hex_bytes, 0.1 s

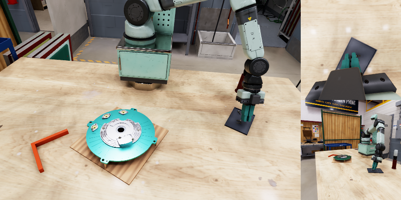R 430 563 595, 1 93 -36, -100 0 -2, 8. Camera 600, 2 62 78, 100 -3 0

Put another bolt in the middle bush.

8479087E681476E7F2FF8
